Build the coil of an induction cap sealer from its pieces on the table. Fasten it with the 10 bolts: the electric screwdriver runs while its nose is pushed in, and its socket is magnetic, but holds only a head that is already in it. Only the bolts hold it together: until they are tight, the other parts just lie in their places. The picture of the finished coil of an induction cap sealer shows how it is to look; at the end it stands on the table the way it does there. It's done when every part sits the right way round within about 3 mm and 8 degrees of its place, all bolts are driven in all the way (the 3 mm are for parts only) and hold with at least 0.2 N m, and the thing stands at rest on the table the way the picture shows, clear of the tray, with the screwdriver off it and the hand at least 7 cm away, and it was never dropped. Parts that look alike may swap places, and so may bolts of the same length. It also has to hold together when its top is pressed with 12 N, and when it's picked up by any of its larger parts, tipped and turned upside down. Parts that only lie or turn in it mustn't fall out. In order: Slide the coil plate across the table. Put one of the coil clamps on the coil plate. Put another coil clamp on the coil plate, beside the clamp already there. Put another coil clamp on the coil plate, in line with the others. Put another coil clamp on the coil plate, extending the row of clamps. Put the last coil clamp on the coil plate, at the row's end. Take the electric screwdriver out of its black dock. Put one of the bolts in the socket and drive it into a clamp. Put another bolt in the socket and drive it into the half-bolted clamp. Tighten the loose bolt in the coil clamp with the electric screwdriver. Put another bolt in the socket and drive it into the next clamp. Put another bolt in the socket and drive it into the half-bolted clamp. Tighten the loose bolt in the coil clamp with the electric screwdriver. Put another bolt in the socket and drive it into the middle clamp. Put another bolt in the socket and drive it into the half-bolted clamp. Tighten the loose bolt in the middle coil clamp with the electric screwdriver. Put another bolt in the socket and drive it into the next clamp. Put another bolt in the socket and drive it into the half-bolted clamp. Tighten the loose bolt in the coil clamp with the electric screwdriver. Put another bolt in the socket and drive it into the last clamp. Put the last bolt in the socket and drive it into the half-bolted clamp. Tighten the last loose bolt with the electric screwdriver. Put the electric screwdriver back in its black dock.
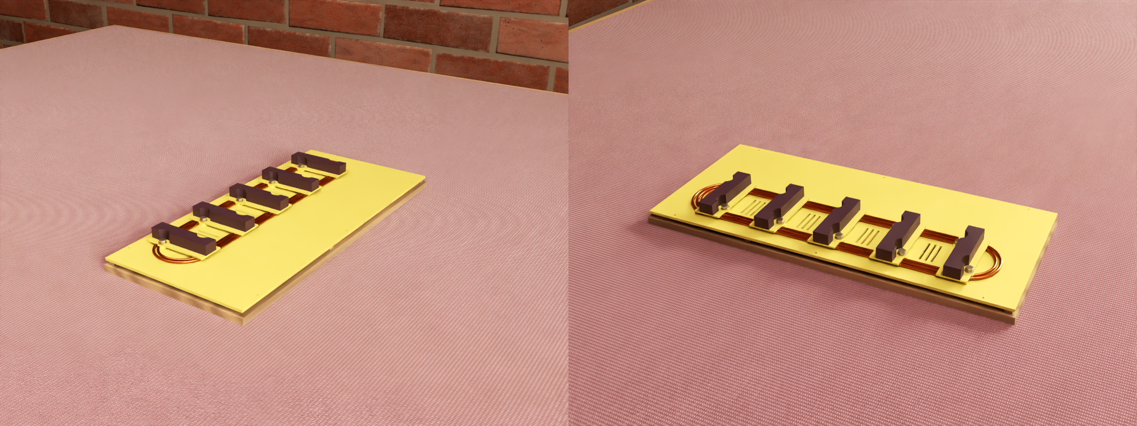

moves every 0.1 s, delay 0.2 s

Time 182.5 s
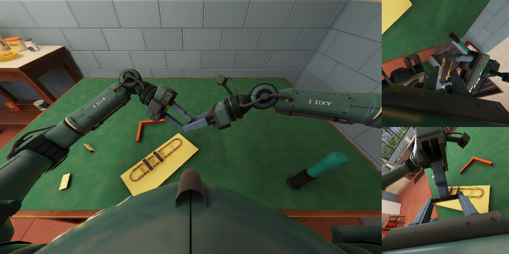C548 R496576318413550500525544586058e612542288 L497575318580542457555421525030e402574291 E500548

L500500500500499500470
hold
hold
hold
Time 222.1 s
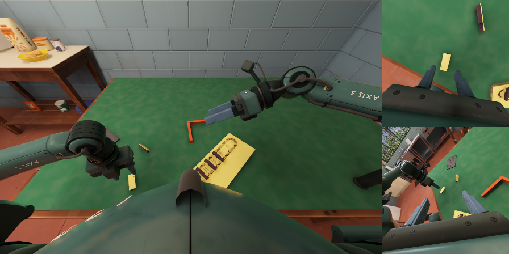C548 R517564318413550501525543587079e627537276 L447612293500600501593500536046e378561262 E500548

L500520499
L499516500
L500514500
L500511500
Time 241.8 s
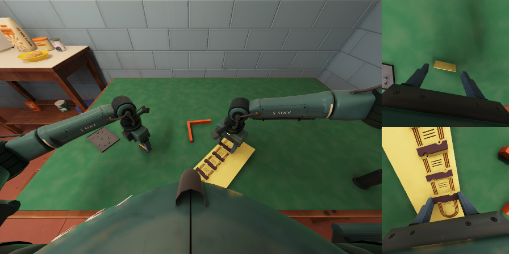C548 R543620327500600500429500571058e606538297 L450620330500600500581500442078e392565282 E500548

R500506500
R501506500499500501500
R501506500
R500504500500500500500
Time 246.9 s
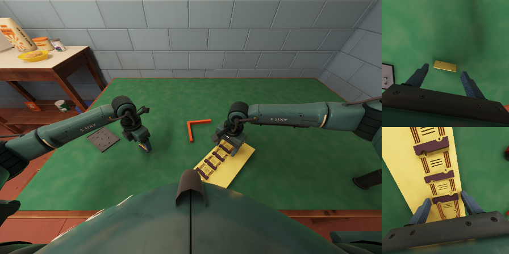C548 R543624327499600500429500570072e608546296 L450620330500600500581500442078e392565282 E500548

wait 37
L499504500
L499510499500499500500
L499513499
L500514500
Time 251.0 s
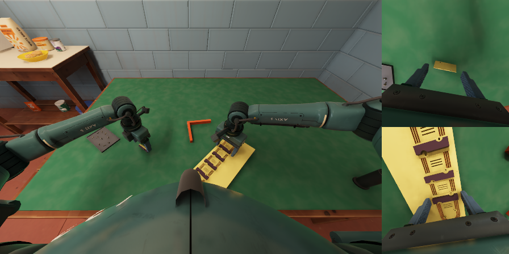C548 R543624327499600500429500570072e608546296 L450621330500600500581500442078e392566282 E500548

L500512500
L500510500
L500506500
hold
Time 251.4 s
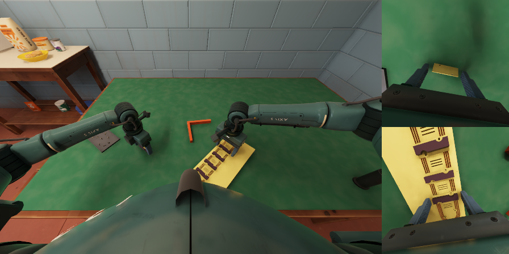C548 R543624327499600500429500570072e608546296 L449627330500600500582500443078e393568281 E500548

hold
L500499500500500500460
L500499500500500500460
L500500500500500500460
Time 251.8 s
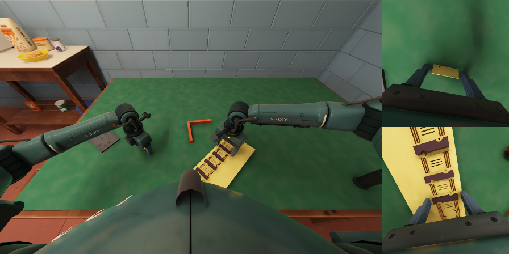C548 R543624327499600500429500570072e608546296 L449628330500600500582500443077e393568280 E500548

L500500500500500500460
L500500500500500500490
L500500500500500500490
L500500500500500500490
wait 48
R500493500 L500493500
R500483500 L500483500
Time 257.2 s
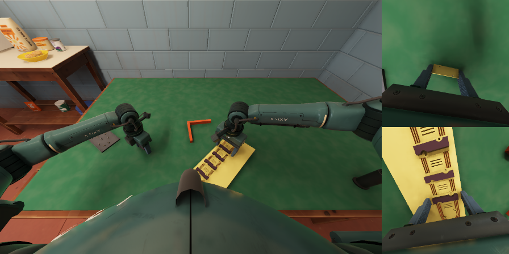C548 R543624327499600500429500570072e608546296 L449627330500600500582500443058e393568281 E500548

R499472499500498502500 L501471500500498499500
R496465498500496505460 L502464499500496498500
R493465497501492510460 L507466498499491496500
R489469495501488515461 L512474497499485493500
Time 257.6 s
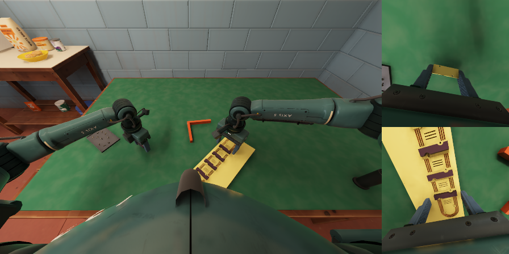C548 R543617327498600500428499570072e609543295 L450621330501600500583500444058e392566281 E500548

R485474493502485520500 L518482496498479490500
R482477492504483524500 L522489494497475488500
R481478491506482525500 L524492494495473486500
R481477491508483526500 L525493494494472486500
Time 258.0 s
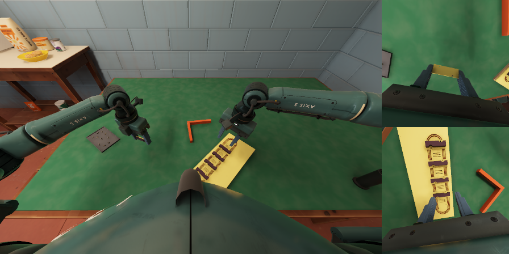C548 R538603325477597500420481557042e616540289 L454608329510599500592490462058e391563281 E500548

R481477491510484526500 L524493494492472486500
R482476492511485525500 L524493494491473486500
R482476492512486524500 L524492494490473486500
R481478492513487524500 L524492494488473486500
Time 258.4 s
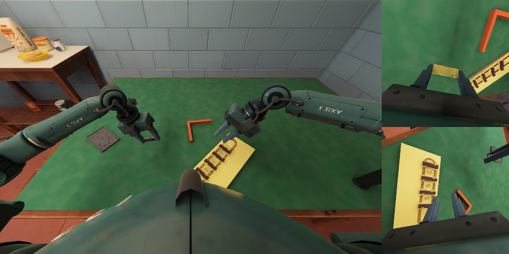C548 R530593321442582500423445532030e624544279 L465605326531595500595469504058e391567279 E500548

R481486493511490519500e503510492 L523492494487475486500
R480494496508494514500 L523492494486476486500
R478502498505497508500 L523492494484476487500
R478507498503498505500 L523492494483477486500
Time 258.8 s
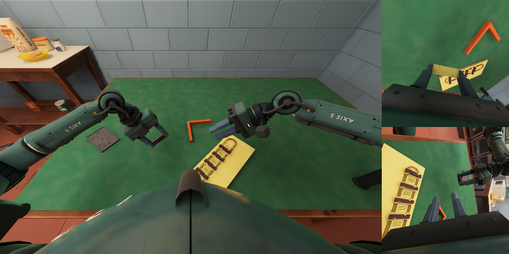C548 R522584318419558500442419507030e627549273 L475602324550587500577456546058e391570277 E500548

R482508499 L523491494482478486500
R486507500 L523491494480478486500
R492505500 L523490494479479486500
L522491494479481486500
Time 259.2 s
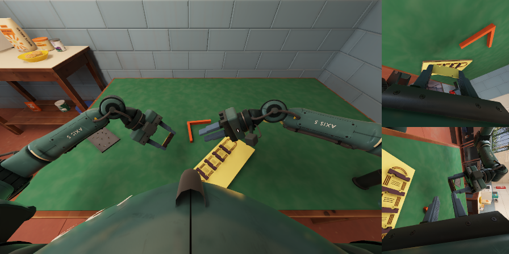C548 R513587317414551500449414500030e624554277 L485598321567575500546459579058e392575274 E500548

L522491494479483487500
L522491494479485487500
L522493496483488490500
L521496497488492494500
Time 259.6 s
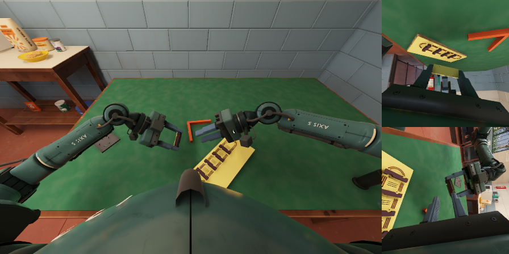C548 R511588317414551500449414500030e623554278 L495594318580559500513482597058e395580272 E500548

L519498499494497497500
L515499500498499498500
L508499500
hold
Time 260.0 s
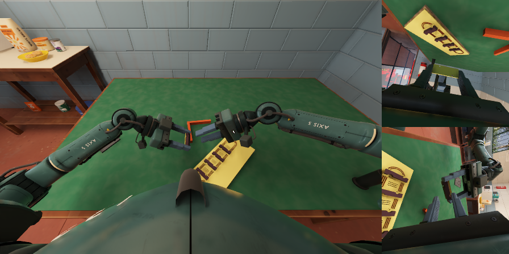C548 R511588317414551500449414500030e623554278 L504592317586551500500500600058e399584273 E500548

L500500500
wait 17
R499501500
R494503500500500499500
R489506500
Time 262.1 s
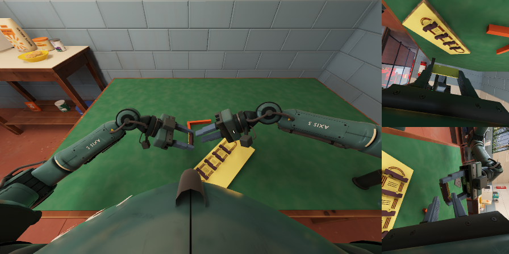C548 R511588317414551500449414500030e623554278 L506592317587550500500500600058e400585273 E500548

R488506500501500499500
R489506500501500499500
R491505500e494498509
R493505500
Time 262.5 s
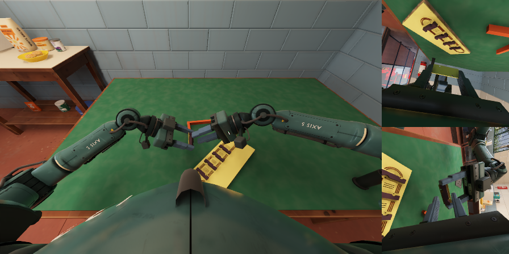C548 R507590317415552500448415500030e620555281 L506592317587550500500500600058e400585273 E500548

R496503500
hold
R500500500
R500500500500500500470
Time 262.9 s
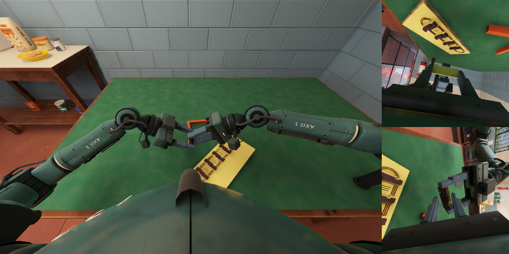C548 R504591317415552500448415499030e618554284 L506591317587550500500500600058e400585274 E500548

hold
hold
hold
hold
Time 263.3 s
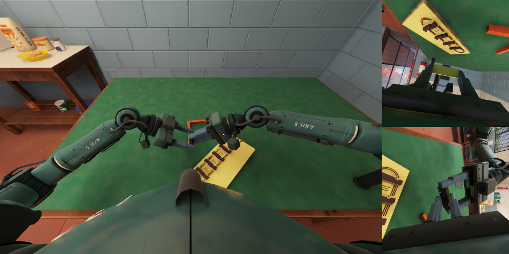C548 R504591317415552500448415499014e618554284 L506591317587550500500500600058e400585274 E500548

hold
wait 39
L500500500500500500521
hold
hold
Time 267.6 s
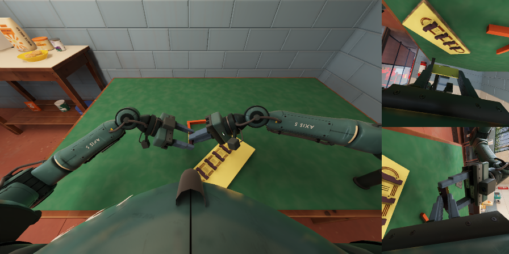C548 R504591317415552500448415499012e618554284 L506591317587550500500500600059e400585274 E500548

hold
R502499500 L498499500
R508495500 L492495500
R515491500499501499500 L483491500500500501460
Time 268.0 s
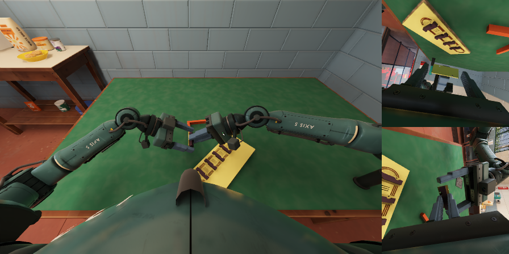C548 R504591317415552500448415499012e618554284 L506591317587550500500500600079e400585274 E500548

R522489501496502498500 L472489502500500502460
R525490503492504496500 L464490504500500505460
R523498505486509493500 L457497509500500509460
R518506507482514490500 L454505512500501513460
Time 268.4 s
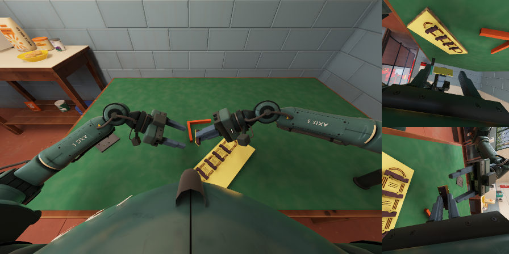C548 R512587317416554500446416504012e622552280 L497588318585552500499500600062e396581272 E500548

R516511508479517488500 L452509515500501515460
R515512509479518488500 L453509515501500515500
R515512508480519488500 L453509515501500515500
R515511508481520488500 L453509515500500516500
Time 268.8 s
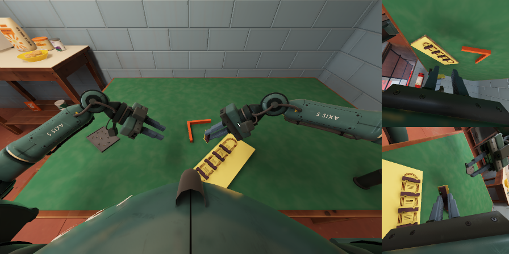C548 R520590320425566500439431538012e624547279 L477589323574567500500500600026e388572269 E500548

R516511509482521488500 L453509515500500516500
R516512508482522488500e496488507 L452508515500501516500
R516512507483523488500 L451508515500501516500
R516511508485523488500 L451508514500500515500
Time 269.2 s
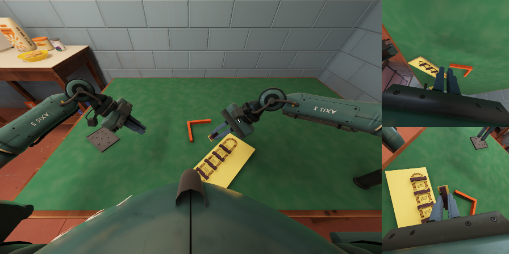C548 R526595324438579500446457573012e623543281 L456593330556583500500499600008e384565269 E500548

R516511508486524488500 L451508514500500516500
R516511508487524488500 L452508514500500516500
R516511509488525488500 L452508514500501516500
R516511509489526488500 L452507514501501516500
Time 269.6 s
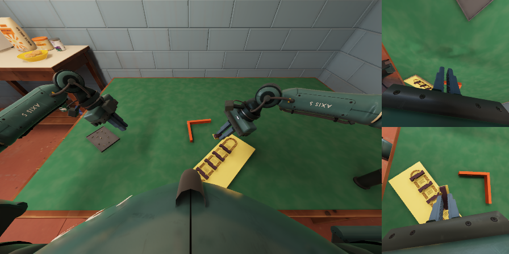C548 R528601327453588500470484594012e616541286 L429598335536593500500500600008e377562268 E500548

R516510508490526488500 L454506514501500515500
R516510508491527488500 L456506514500500514500
R515510508493527488500e491492509 L463505512500500512500
R516510508494527487500 L470504510500500510500
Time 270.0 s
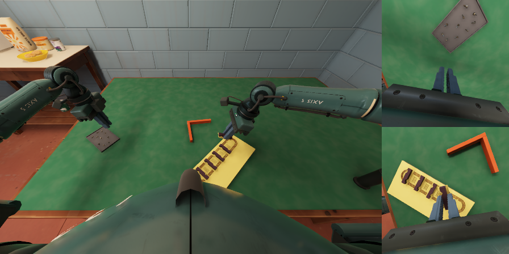C548 R535606331470595500507502600012e613539289 L408601341514599500501499600008e377559270 E500548

R516510508495527488500 L479503507501500508500
R516511507496527488500 L487502504501501505500
R514510506498524489500 L494501502
R512511505499520491500 L498500501500500501500
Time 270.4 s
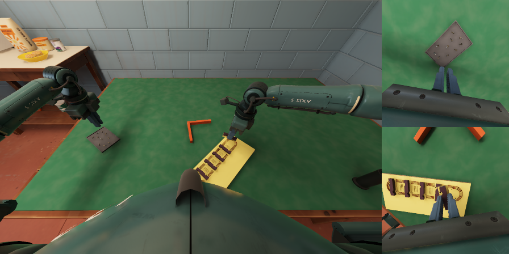C548 R547610335488599500548506588012e614535292 L402602346501600500502500600008e383556273 E500548

R508515504500513495500
R504518502500507497500
R501516501
R500511501
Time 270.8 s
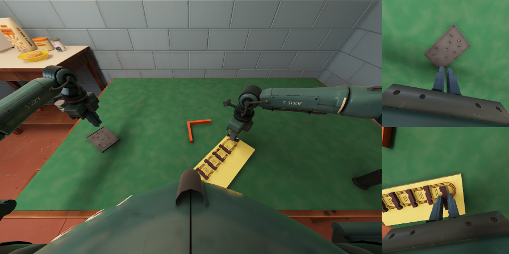C548 R552616336499600500569501572012e611536294 L401602346500600500503500600008e383556274 E500548

R500506500
hold
hold
hold
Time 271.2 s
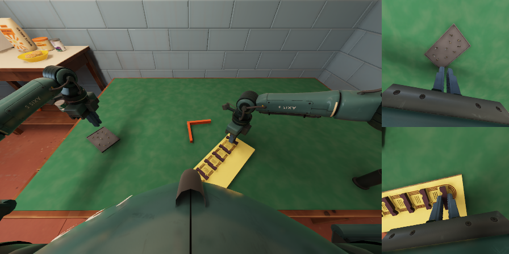C548 R552620337500600500570500572012e609539295 L401602346500600500503500600008e383556274 E500548

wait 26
R500502500
R500504500500501500500
R501505500499501501500
R501506500
R500506500
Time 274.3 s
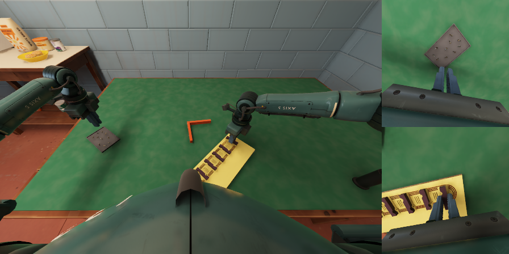C548 R552620337500600500570500571012e609539295 L401602346500600500503500600008e383556274 E500548

R499506500
R500504500
R500503500
R500502500
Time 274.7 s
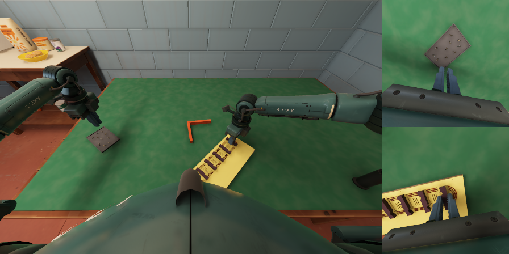C548 R552623337499600499570501571012e609540295 L401602346500600500503500600008e383556274 E500548

hold
hold
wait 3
Re504515496
hold
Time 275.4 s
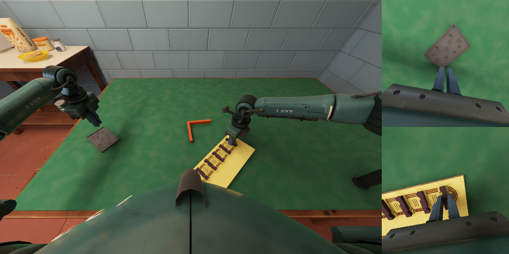C548 R552624337499600499570501571012e609541295 L401602346500600500503500600008e383556274 E500548

hold
hold
hold
hold
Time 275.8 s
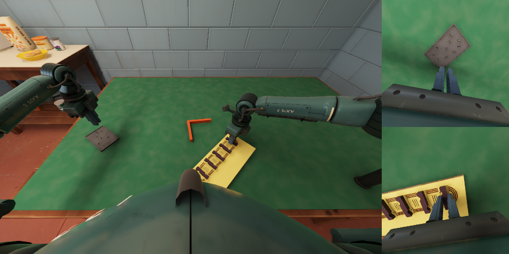C548 R546624337499600499569501572012e605545295 L396602345500600500501500600008e378557272 E500548

hold
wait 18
R500501500500500500514
R500501500500500500512
hold
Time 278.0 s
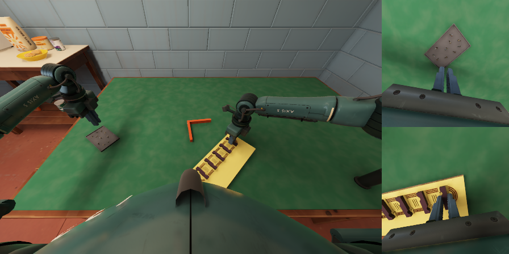C548 R547624337499600499570501572012e605545295 L396602345500600500501500600008e378558272 E500548

hold
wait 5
Re502507498
hold
hold
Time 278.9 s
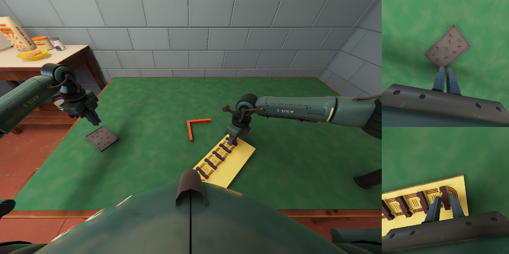C548 R547624337499600499570501572024e605545296 L396602345500600500501500600008e378558272 E500548

hold
hold
R500500500
hold
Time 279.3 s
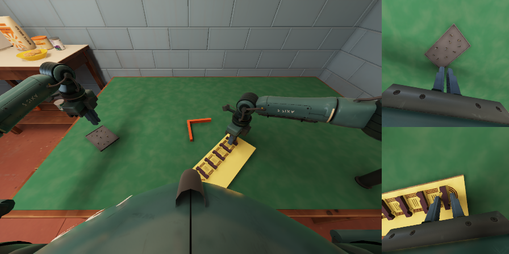C548 R547623337499600499570501572024e605546295 L396601345500600500501500600008e378557272 E500548

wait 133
R500499500 L500501500
R500492500 L498507499500504500500
R501483500500499500540 L495514498500509500500
R505474498500498500540 L491522497500515500500
R510469495500495500540 L488528497500520500500
R521471492500491500533 L489529496500520500500
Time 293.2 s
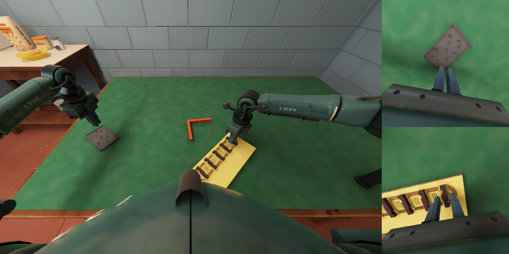C548 R547620337499600499569501572028e606544295 L395604344500600500508500600008e378558271 E500548

R530475489500487500500 L490528496500517500500
R537479486500484500500 L493525497500512500500
R539481484500483500500 L496521499500506500500
R540482484500482500500e524491466 L499516500500503500500
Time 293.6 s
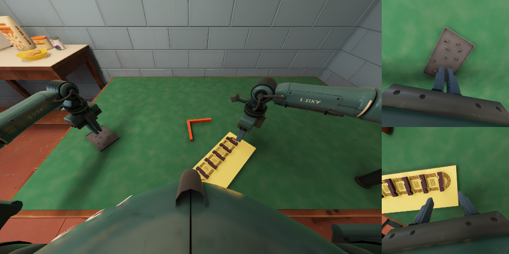C548 R555607334499600500560501580064e614539288 L390616343500600500535500594008e377560268 E500548

R541482484500482500500 L500511500
R543482484500482500500 L501506500
R543483483500482499500
R541482484500482499500
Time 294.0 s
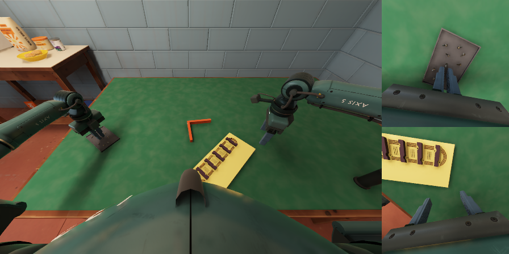C548 R572600327498600500536500593070e625537273 L389625342500600500541500591008e378563268 E500548

R540481484499481500500
R540482484499482500500
R541482484500482500500
R541482484500482500500
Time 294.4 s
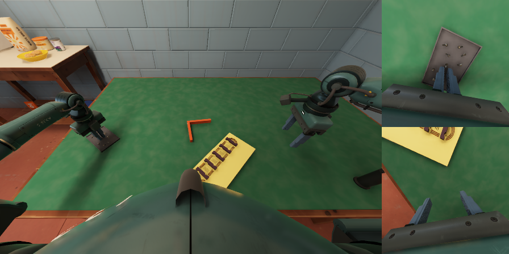C548 R590593320499600500510500600070e631537257 L389625342500600500541500591008e378563268 E500548

R541483484500482499500
R541483484500482499500
R542482484500481499500
R542482484500481500500e500506480
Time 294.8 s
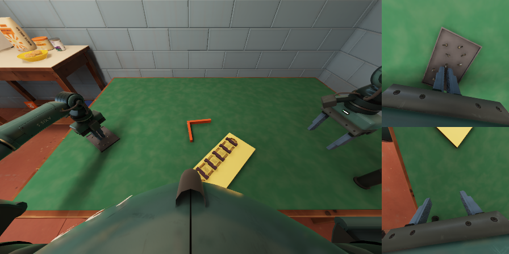C548 R608585313499600500483499598070e634538243 L389625342500600500541500591008e378563268 E500548

R541482484500482500500
R541483484500484499500 L500500500
R542486484500485499500
R542490484499489499500
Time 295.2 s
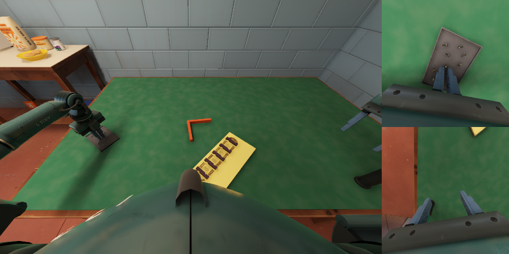C548 R627576306498600501457499590070e635539233 L389625342500600500541500591008e378563268 E500548

R543493484499492499500e499504493
R543497483500495500500
R542500483500498500500
R536501486
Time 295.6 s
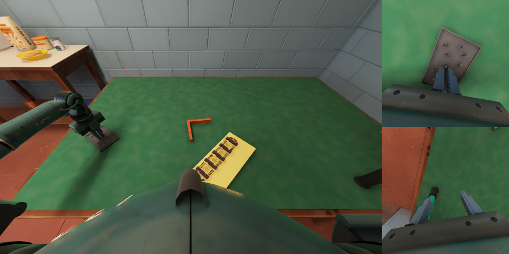C548 R645571300499600500442499581070e634539229 L389625342500600500541500591008e377563268 E500548

R529502489
R521502492
R515501495
R507500498
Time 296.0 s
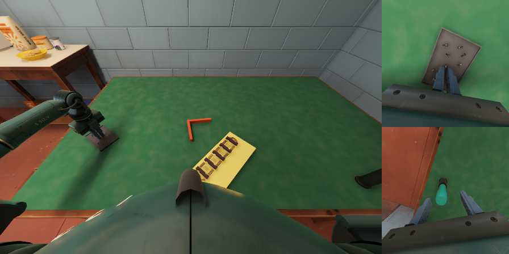C548 R661571293499600500440499580070e634539227 L389624342500600500541500591008e377563268 E500548

hold
R500500500
hold
hold
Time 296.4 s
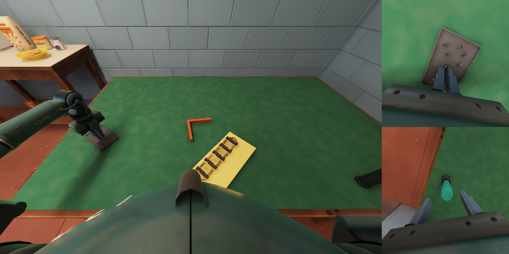C548 R665571292499600500440499580070e634539228 L389624342500600500541500591008e377563268 E500548

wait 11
R500504501
R500511503
R500519503
R500527501
R500530500
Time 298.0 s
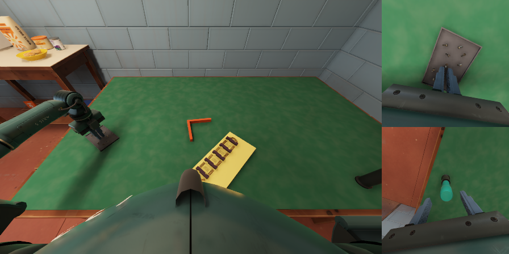C548 R665573293499600500440500580070e634539227 L389624342500600500541500591008e377563268 E500548

R500529500
R500524500
R500520500
R500515500
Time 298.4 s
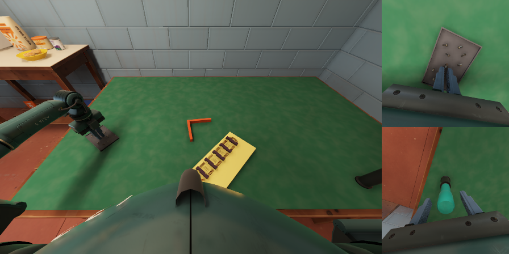C548 R665585293500600500440500580070e634539225 L389624342500600500541500591008e377563268 E500548

R500511500
R500507500
hold
hold
